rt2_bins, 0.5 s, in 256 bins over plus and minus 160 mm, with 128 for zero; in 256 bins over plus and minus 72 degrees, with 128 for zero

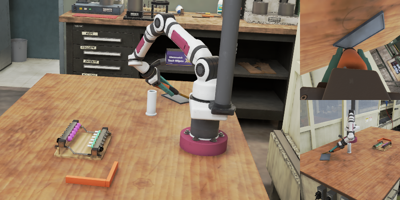R 122 -480 57, -68 -37 -64, 8 -89 44, 32. Camera 150 1472 652, 3 -95 -31, -100 -5 5

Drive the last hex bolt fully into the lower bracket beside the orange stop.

0 126 128 127 176 137 153 255
